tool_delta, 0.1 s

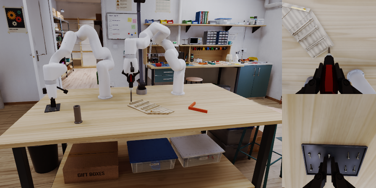R -640 453 1226, -3 100 -1, 40 0 -92, 10. L -73 279 1275, 1 100 0, -98 1 -17, 28. Camera 1245, 0 30 96, 100 0 0

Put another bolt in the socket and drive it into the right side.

R500500503500500500501 L501500502500500500472
